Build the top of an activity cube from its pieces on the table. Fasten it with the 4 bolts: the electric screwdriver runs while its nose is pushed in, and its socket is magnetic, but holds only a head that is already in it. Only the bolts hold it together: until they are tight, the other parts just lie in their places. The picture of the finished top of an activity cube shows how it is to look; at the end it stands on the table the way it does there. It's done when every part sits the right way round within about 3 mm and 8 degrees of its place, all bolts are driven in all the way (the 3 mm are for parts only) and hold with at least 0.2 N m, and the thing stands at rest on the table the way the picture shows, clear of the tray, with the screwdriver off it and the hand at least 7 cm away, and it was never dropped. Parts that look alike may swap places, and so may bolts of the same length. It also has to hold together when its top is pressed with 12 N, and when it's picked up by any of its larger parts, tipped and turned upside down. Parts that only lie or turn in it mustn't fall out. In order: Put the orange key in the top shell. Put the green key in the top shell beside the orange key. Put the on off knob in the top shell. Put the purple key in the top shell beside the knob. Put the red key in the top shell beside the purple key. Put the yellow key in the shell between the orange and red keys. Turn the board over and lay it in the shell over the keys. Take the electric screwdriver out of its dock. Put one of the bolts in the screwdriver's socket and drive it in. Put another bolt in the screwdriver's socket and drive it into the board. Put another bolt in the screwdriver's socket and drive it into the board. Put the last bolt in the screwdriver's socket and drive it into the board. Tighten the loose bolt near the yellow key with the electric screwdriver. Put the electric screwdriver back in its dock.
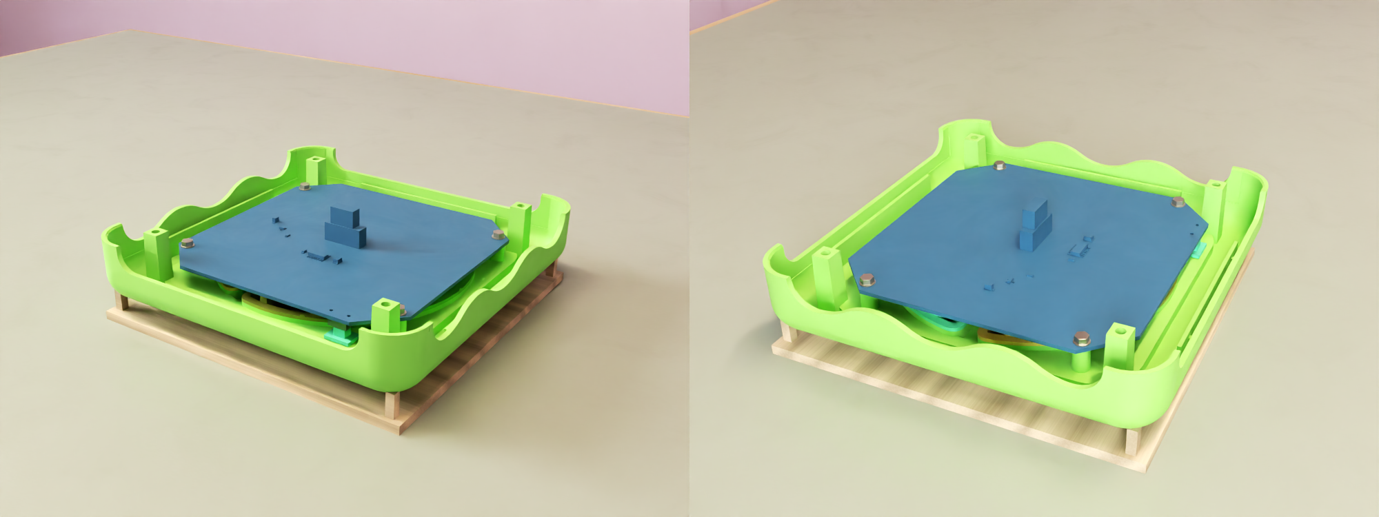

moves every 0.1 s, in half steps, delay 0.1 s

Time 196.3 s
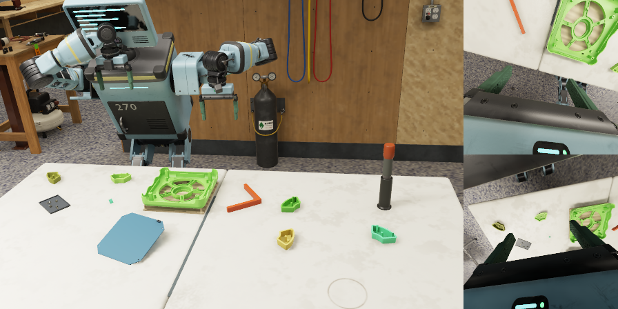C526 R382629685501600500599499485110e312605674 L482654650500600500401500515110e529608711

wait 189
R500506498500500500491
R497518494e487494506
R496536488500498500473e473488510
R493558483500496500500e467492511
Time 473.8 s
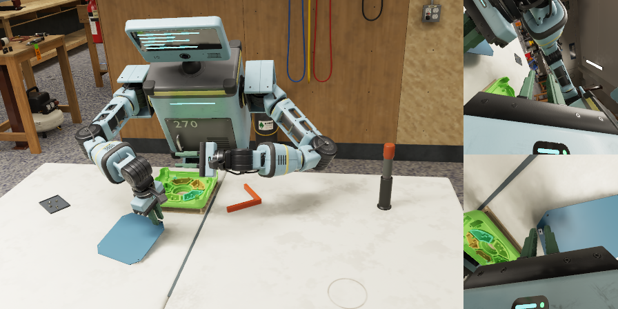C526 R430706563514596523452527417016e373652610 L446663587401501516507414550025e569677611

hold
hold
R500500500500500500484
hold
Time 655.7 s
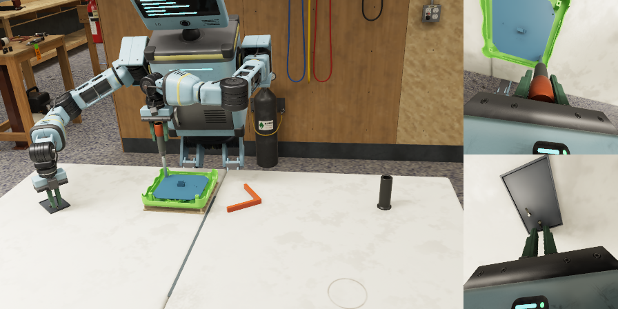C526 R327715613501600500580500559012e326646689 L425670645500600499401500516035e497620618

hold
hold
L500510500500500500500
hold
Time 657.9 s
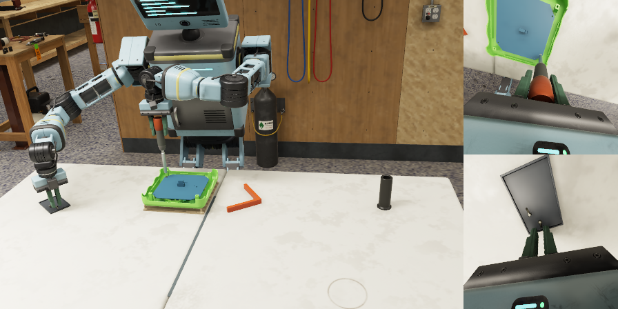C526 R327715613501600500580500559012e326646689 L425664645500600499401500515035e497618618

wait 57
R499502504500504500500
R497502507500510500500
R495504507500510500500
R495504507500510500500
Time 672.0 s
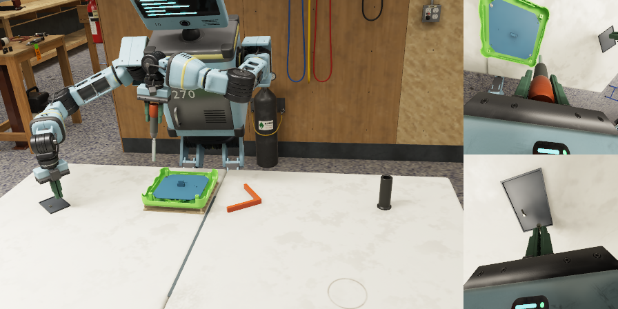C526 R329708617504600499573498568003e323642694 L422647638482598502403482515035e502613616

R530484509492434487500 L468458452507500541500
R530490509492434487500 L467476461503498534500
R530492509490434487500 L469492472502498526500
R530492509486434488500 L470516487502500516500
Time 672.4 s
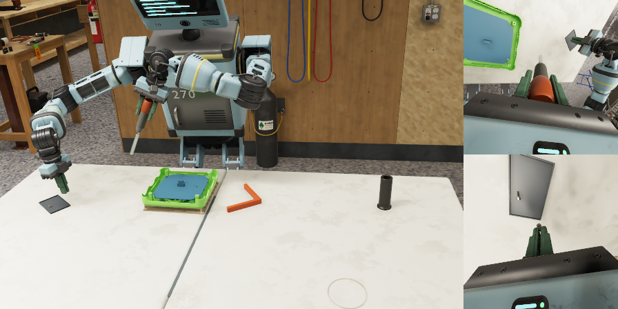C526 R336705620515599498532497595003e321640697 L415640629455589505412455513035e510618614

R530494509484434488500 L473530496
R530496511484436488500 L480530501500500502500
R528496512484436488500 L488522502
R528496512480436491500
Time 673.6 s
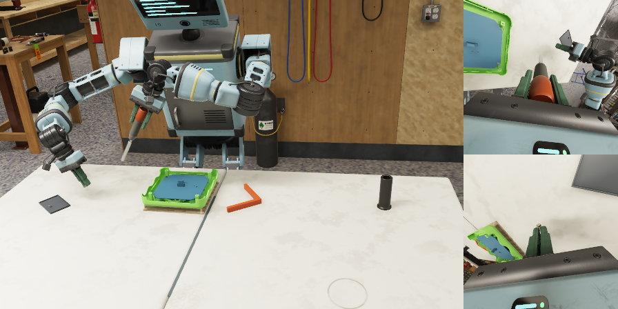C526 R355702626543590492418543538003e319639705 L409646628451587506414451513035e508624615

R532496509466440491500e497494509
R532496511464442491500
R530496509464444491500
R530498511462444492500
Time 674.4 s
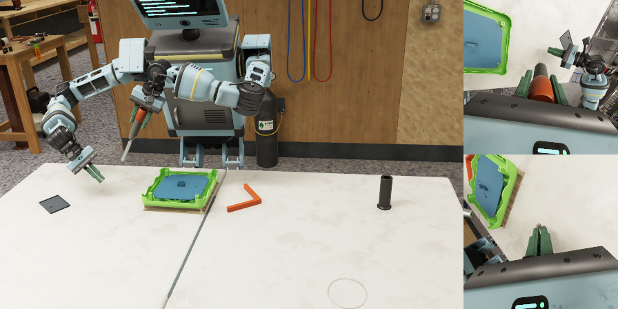C526 R369701630560579490432544441003e319640709 L409646628451587506414451513035e508624615

R532490509457450495500
R536486509457450495500
R538482508457454495500
R538476508459458494500
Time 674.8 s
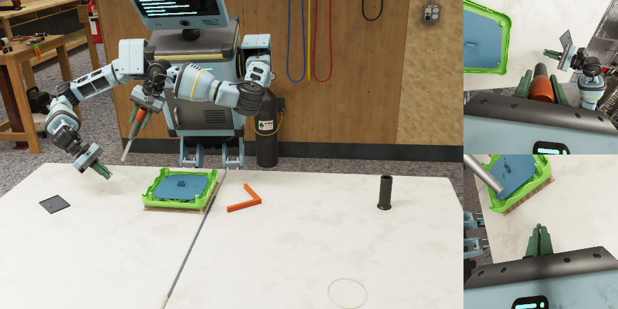C526 R376698632567573489462521410003e319641711 L409646628451587506414451513035e508624615

R533470505465466495500
R533466501477478496500
R528464500488488498500
R520468499
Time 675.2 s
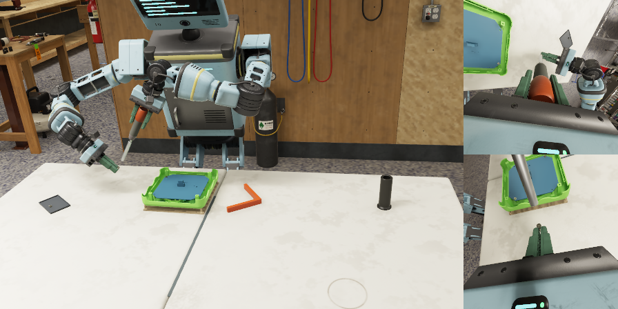C526 R384691633572568488482501402003e319641711 L409646628451587506414451513035e508624615

R514478500
hold
hold
R500500500
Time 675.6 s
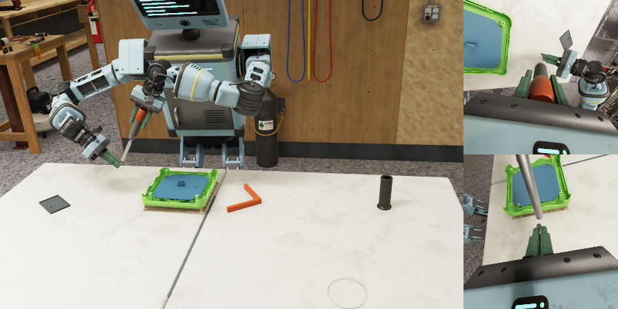C526 R386688633572568488484500401003e319640711 L409646628451587506414451513035e508624615

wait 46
R502498498
R503496493
R505494491
R505492493
R503490495
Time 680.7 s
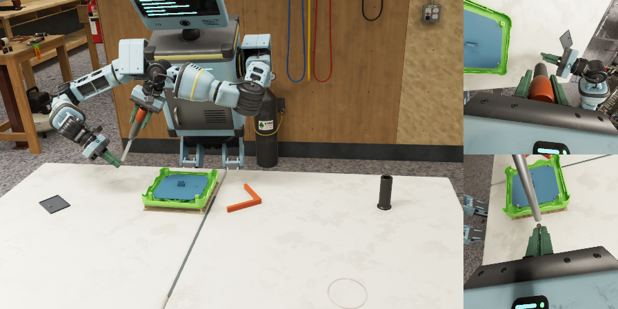C526 R387687632572568488484500401003e319641710 L409646628451587506414451513035e508624615

R504490497498498500500
R504492499
R504492499500500500500
R504492499
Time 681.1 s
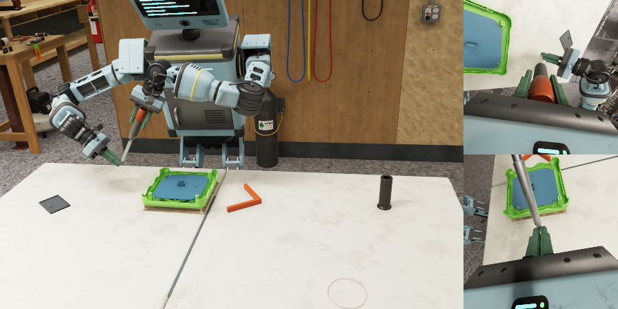C526 R387685631572568488484499401003e319641709 L409646628451587506414451513035e508624615

R506492499
R506492499
R506490499
R508488499
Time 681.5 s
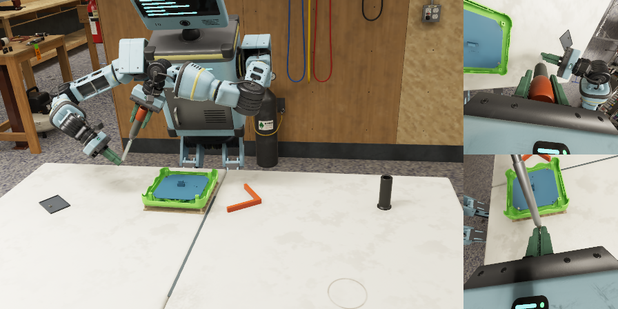C526 R388684631572569488484500401003e319641709 L410646628451587506414451513035e509624615

R508486499
R508486499
R506488499
R506488499
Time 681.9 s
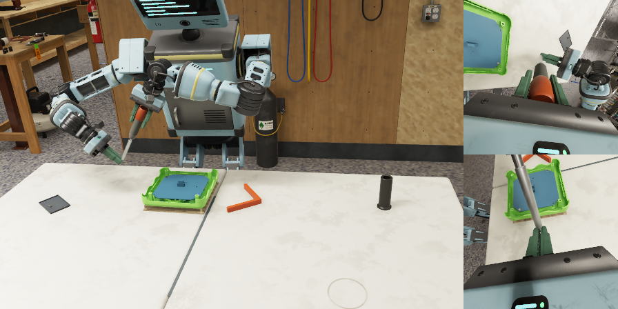C526 R389683631571569488484500401003e319641708 L409645628451587506414450513035e509624615

hold
R504496497
R502500498
R500502498
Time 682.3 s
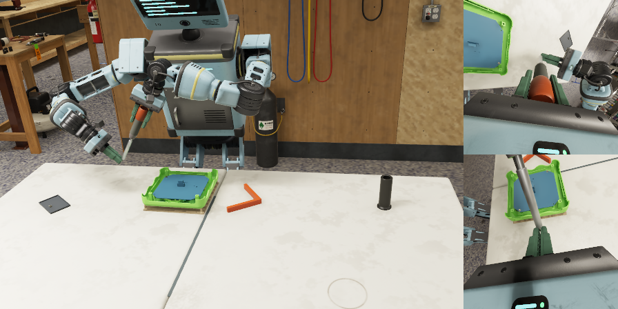C526 R389682631571569488484500401003e319641708 L410645628451587506414451513034e509624615

R498504500
R498506500
R496508501
hold
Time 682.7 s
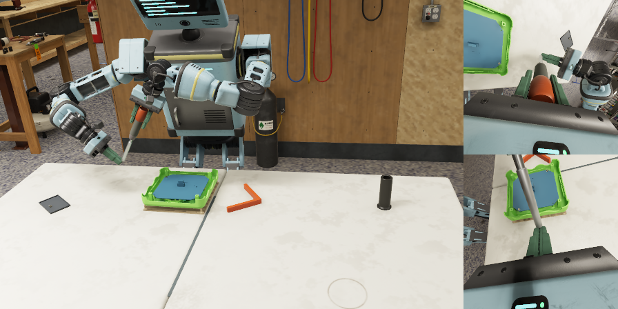C526 R388684631572568488484500401001e319641709 L409646628451587506414451513035e508624615

R498504500
R500504500
hold
R500500500 L500498500500500500500
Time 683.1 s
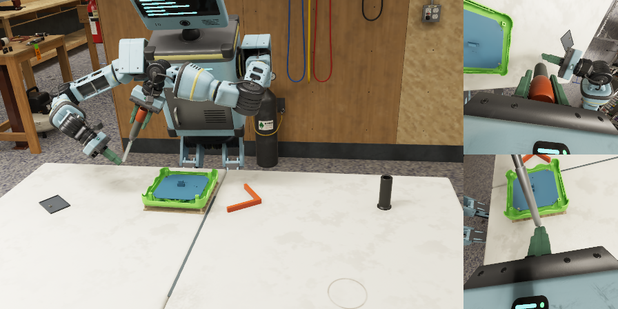C526 R388684631572568488484500401000e319641709 L409647628452588506413452513035e508624615

hold
hold
hold
L502498500500500502500
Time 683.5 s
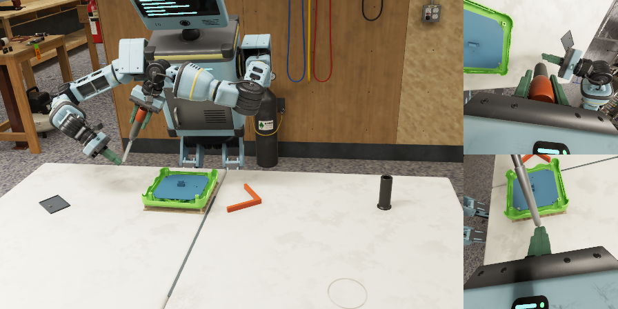C526 R388684631572568488484500401000e319641709 L409647628452588506413452513035e508624615

hold
L500498500
R498498500
R496496501
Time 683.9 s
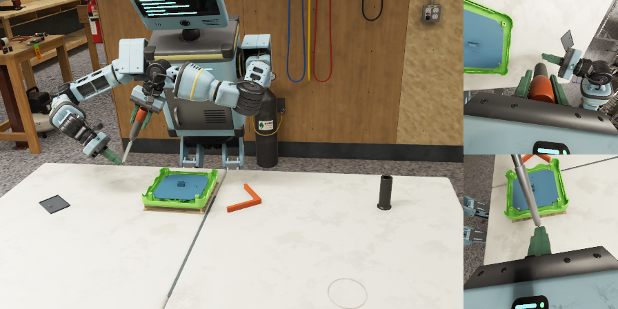C526 R388684631572568488484500401000e319641709 L410647628452587506413452513035e508624615

R496496501
R496498501500500500514
R498498500
hold
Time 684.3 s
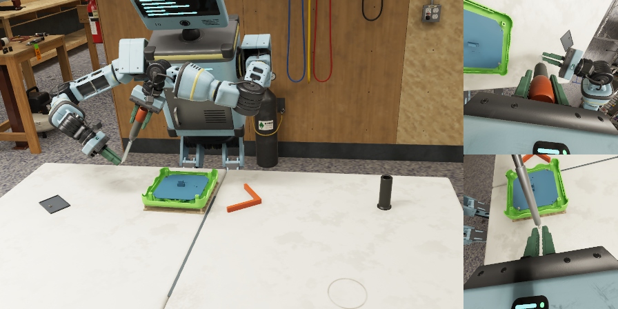C526 R387684631572568488484500401014e319641709 L409647628452587506414451513035e508624615

hold
hold
hold
hold
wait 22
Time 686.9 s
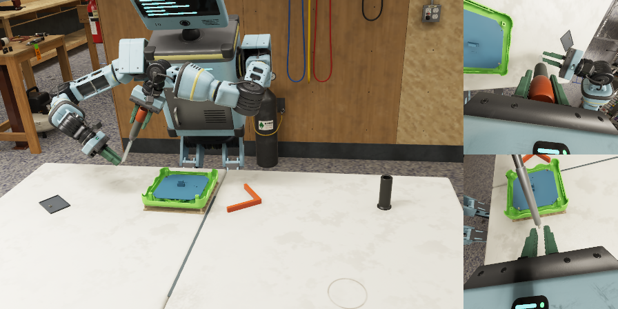C526 R387683631572568488484500401014e319641709 L409647628452587506414451513035e508624615

hold
hold
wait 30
R492492501 L506490499
R480482503 L512480498
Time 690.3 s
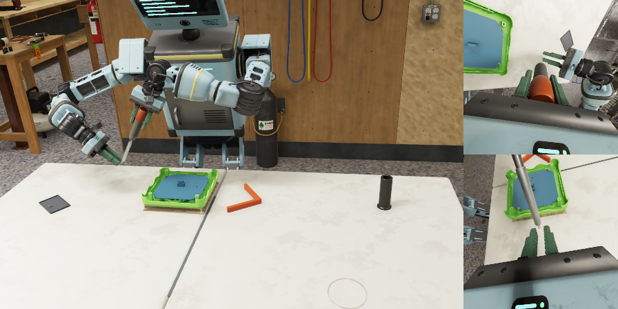C526 R387683631572568488484500401014e319640709 L410647628452587506414451513035e508624615

R464472504500500502500 L517474493499500496500
R448466506503502504500 L519476489499500492500
R429476501508506511500 L519490481497500482500
R416494495511508519503 L520510471495500470500
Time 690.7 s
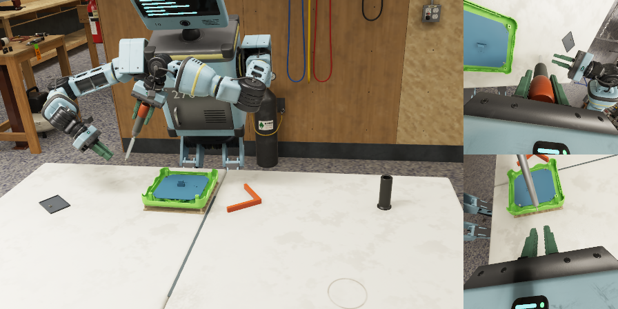C526 R378677632570570488483501402014e317635712 L413642626456589505411455513035e509621615

R411512488514512524500 L518530463494500462500
R411522486517514528500 L516542457493500457500
R414528483517516530495 L514548459493500457500
R416530483515516530500 L513550466494500462500
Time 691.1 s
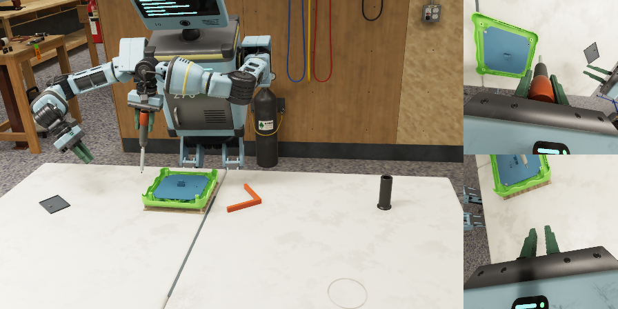C526 R359680629555583491473507404016e317632711 L417649618484599501402484515035e502615616

R416536483513516532500 L508550476494500475500
R416542483513518532500 L504548487496500486500
R420544482511518533500 L503540495
R424544482511518533500 L502528498
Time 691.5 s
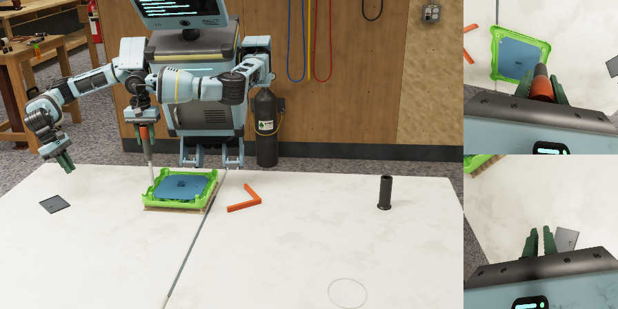C526 R340688625534594494459509409012e318635706 L418660613501600498401501515035e495615618

R427548483509518531500 L500514500
R427552483507518531500
R431556485507518529500
R441562485504516526500
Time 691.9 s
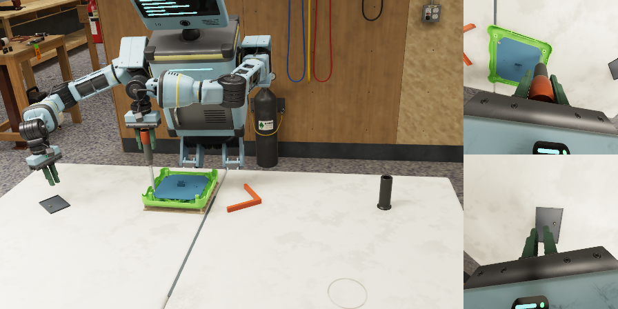C526 R324699622512599498445505416012e320638701 L419663613500600498401501515035e495618618

R458564488503510518500
R476560492502506512500
R489546496
R498532498498500502500
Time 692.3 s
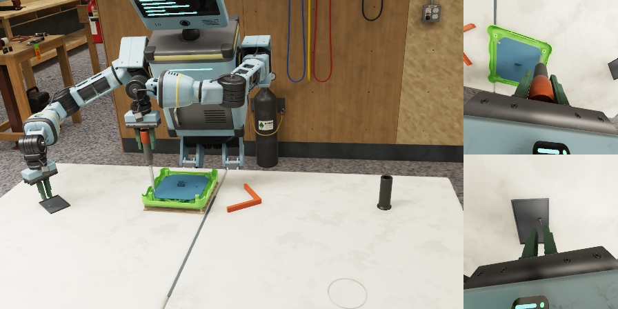C526 R316711620501600500439500421012e323644696 L418663613500600498401501515035e495618618

R500516500
R500506500
hold
hold
hold
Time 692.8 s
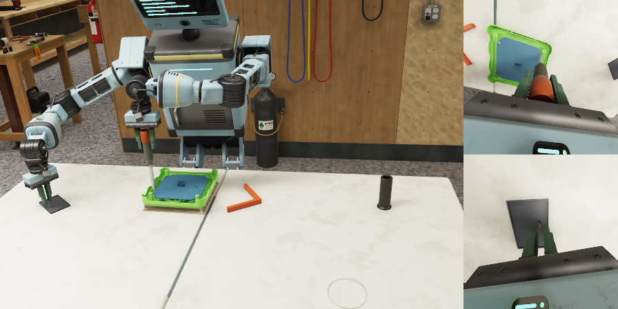C526 R316714619500600499439499420012e323645695 L419663613500600498401501515035e495618618

hold
hold
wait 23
L500500500
L498504502
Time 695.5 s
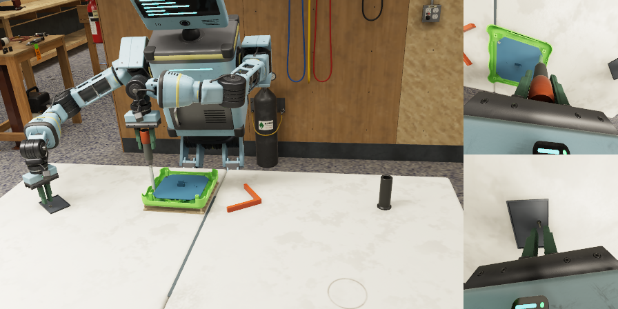C526 R316714619500600499439499420012e323645695 L419663613500600498401501515035e495618618

L498508502
L498508500e500498500
L500506500
L500506500
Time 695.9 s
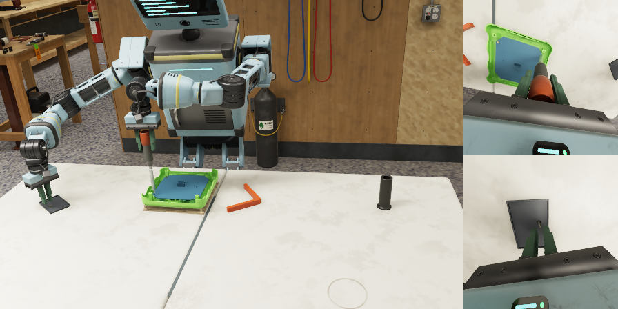C526 R316715619500600499439499420012e323645695 L418665613500600498401501515035e495618618

L500506500
L500506500
L502506500
L502506500
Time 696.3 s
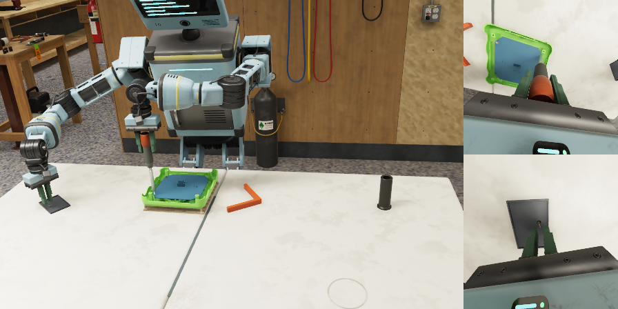C526 R316714619500600499439499420012e323645695 L418666613500600498401501515035e495619618

L502506500
L500508500
L500508500
L500498500
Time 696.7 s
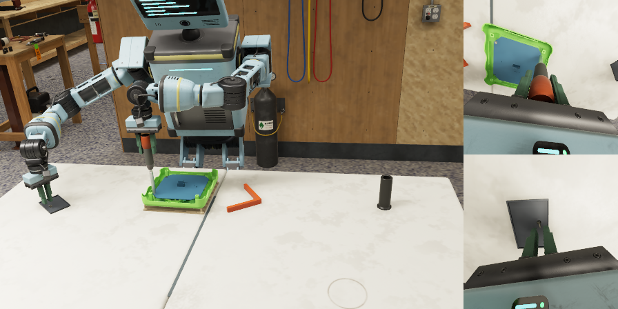C526 R316714619500600499439499420012e323645695 L418668613500600498401500515035e495620618

hold
hold
hold
hold
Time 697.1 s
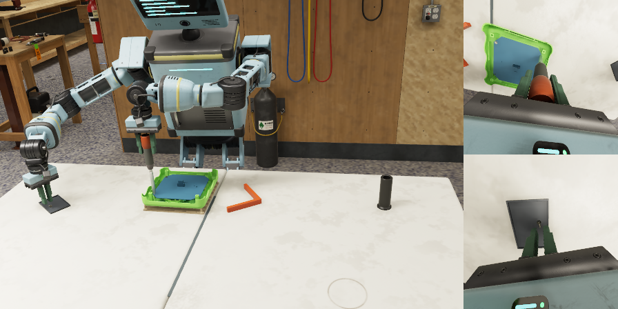C526 R316714619500600499439499420012e323645695 L418668613500600498401500515035e495620618

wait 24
L500502500500500498500
L500504500
L500508500
L500512500
